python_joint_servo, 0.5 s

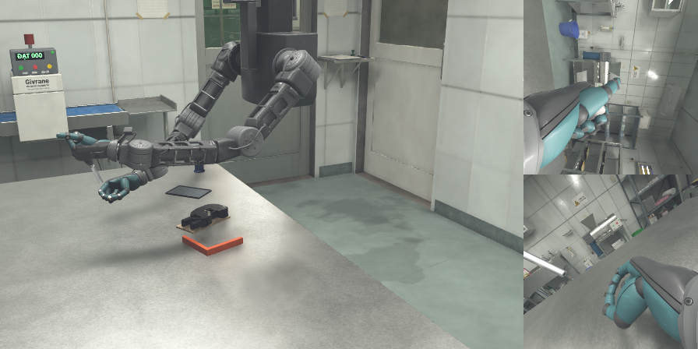R joints 37 4 -60 61 -35 -34 154, 686 82 73, 55 74 -40, 80 -60 -3, 0, tips 20 40 106, 21 54 108, 7 45 62, -10 43 56. L joints 44 6 -6 53 109 -31 34, 807 158 344, 36 -77 52, -91 -17 38, 0, tips 67 -94 80, 21 -34 70, 5 -30 60, -11 -29 56. Torso joints 360. Base. Camera 1125 1814 700, -48 -82 -30, -86 51 -1
right.servo_j([0.648, 0.066, -1.051, 1.064, -0.613, -0.590, 2.696])
right.gripper.move(0.000)
right.move_thumb(0.020, 0.040, 0.106)
right.move_index(0.021, 0.054, 0.108)
right.move_middle(0.007, 0.045, 0.062)
right.move_ring(-0.010, 0.043, 0.056)
left.servo_j([0.764, 0.110, -0.096, 0.925, 1.896, -0.540, 0.588])
left.gripper.move(0.000)
left.move_thumb(0.067, -0.094, 0.080)
left.move_index(0.021, -0.034, 0.070)
left.move_middle(0.005, -0.030, 0.060)
left.move_ring(-0.011, -0.029, 0.056)
torso.move(0.360)
base.move(0.000, 0.000, 0.000)

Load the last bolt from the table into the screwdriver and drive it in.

right.servo_j([0.650, 0.065, -1.050, 1.063, -0.611, -0.590, 2.695])
right.move_thumb(0.023, 0.052, 0.098)
right.move_index(0.021, 0.045, 0.102)
right.move_ring(-0.010, 0.043, 0.057)
left.servo_j([0.685, 0.052, -0.034, 0.934, 1.949, -0.547, 0.466])
left.move_thumb(0.065, -0.095, 0.080)
left.move_index(0.021, -0.035, 0.065)
left.move_middle(0.005, -0.034, 0.057)
left.move_ring(-0.012, -0.031, 0.053)
